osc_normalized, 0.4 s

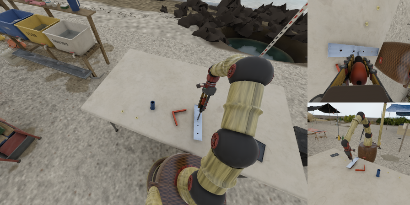R 540 -96 164, -49 2 -87, -86 -17 48, 31. Base. Camera 49 201 937, 52 8 -85, 16 -99 0

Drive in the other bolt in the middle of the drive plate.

[-0.158, -0.042, 0.080, 0.086, -0.309, 0.220, 0.77, 0.000, 0.000, 0.000]
